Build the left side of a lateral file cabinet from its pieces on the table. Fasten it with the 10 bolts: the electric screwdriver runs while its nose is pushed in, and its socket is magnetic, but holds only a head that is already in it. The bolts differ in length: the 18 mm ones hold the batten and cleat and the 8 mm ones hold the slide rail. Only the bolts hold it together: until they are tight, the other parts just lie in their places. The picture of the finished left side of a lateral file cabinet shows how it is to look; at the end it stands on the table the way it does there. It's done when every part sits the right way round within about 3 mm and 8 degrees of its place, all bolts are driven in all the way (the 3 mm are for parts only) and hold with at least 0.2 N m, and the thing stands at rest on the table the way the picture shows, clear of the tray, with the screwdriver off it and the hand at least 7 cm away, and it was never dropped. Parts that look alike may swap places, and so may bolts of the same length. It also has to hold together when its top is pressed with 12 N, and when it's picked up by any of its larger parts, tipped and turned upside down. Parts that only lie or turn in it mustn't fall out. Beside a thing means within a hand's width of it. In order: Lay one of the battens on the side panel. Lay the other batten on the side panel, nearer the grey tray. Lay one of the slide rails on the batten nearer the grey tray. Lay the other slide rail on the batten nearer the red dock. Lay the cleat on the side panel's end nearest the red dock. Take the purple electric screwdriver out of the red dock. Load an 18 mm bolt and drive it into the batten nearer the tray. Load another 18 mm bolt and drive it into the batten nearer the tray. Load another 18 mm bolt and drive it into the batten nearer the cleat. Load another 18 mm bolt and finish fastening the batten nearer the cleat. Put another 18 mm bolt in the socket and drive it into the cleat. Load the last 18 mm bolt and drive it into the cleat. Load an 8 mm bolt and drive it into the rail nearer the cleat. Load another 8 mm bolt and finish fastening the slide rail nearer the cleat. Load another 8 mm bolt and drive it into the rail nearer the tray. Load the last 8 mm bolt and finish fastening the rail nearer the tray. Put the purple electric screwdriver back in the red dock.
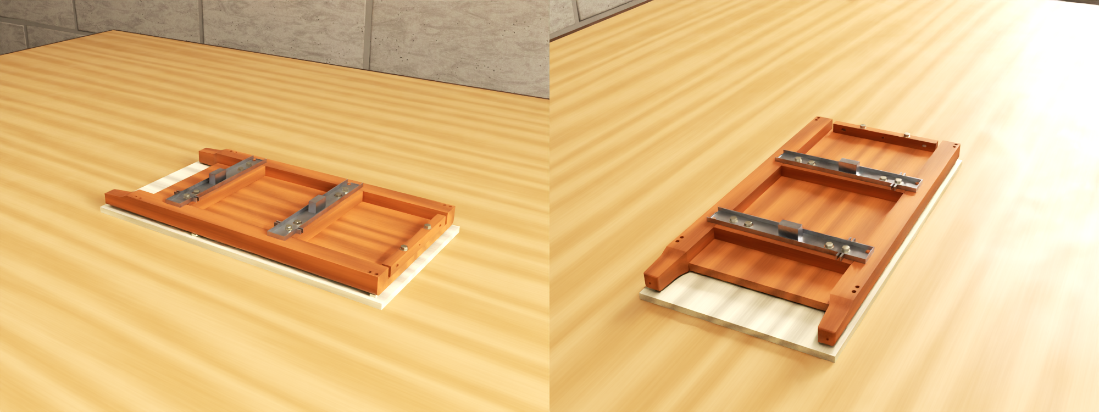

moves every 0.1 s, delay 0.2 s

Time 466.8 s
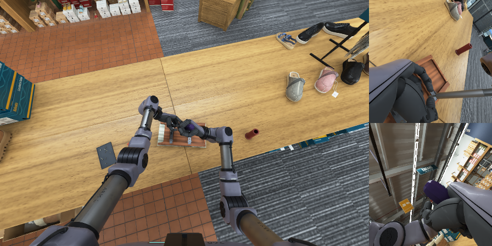C569 R495641292418480447461451578000t535564603i521539566m505538566r489533562l474531559e552650220 L494690313551532420439448440003t515466608i522440609m505457573r489460565l473462558e456629264 E500569

R510508507495501494500m501509492r500508491
R509513519492502490500r500508491
R506518530490502488500r500508491 L500500499499500501500
R503520536490502488500r500508491 L499501498496500504500
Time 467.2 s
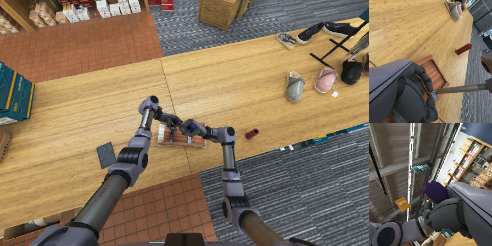C569 R491645294416482449460459582000t535564603i521539566m505538566r489533562l474531559e547651219 L487691312550532420439448441003t515466608i522440609m505457574r489460566l473462560e449630263 E500569

R501522536490501488500r500508491 L499503494492500507500
R500523533491501488500r500508491 L500504490490500509500
R500521526493502491500r500508491 L499504488489500510500
R500517516496502494500r500508491 L499505487488500511500
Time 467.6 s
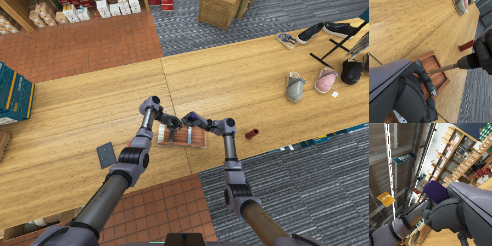C569 R499654310413489452455479587000t535564603i521539566m505538566r489533562l474531559e557648231 L494690311549529418443439445003t515466608i522440609m505457574r489460566l473462560e457629264 E500569

R499512507r500508491 L499504488489500509500
R499506503r500508491 L499503492492500506500
Rr500508491 L499502496495501505500
R500500500500500499500m501509491r500508491 L500501499
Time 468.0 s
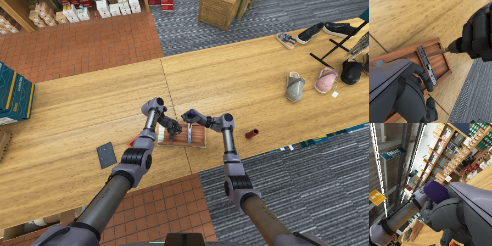C569 R499661316411492454455487589000t535564603i521539566m505538566r489533562l474531559e557645239 L493692306546521414453423456003t515466608i522440609m505457574r489460566l473462560e459629263 E500569

Rm501509491r500508491
Rr500508491 L500500500500500500500
Rr500508491
R500499501r500508491
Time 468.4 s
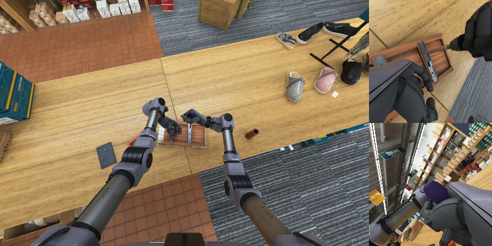C569 R499661316411492454455488589000t535564603i521539566m505538566r489533562l474531559e557645239 L493692305544520413455421459003t515466608i522440609m505457574r489460566l473462560e460628264 E500569

Rm501509492r500508491
Rm501509492r500508491
Rm501509492r500508491
Rr500508491
Rr500508491
Rr500508491
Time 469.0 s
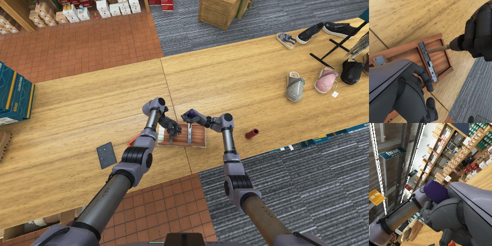C569 R499661316411492454455488589000t535564603i521539566m505538566r489533562l474531559e557645239 L493692305544520413455421459003t515466608i522440609m505457574r489460566l473462560e460628264 E500569

Rr500508491
Rr500508491
Rr500508491
Rr500508491
Rm501509491r500508491
Rm501509491r500508491
Rr500508491
Rr500508491
Rm501509492r500508491
Rm501509492r500508491
Rm501509492r500508491
Rr500508491
Rr500508491
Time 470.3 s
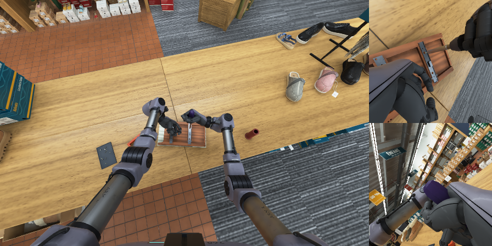C569 R499661316411492454455488589000t535564603i521539566m505538566r489533562l474531559e557645239 L493692305544520413455421459003t515466608i522440609m505457574r489460566l473462560e460628264 E500569

Rr500508491
Rr500508491
Rm501509491r500508491
Rm501509491r500508491
Rr500508491
Rr500508491
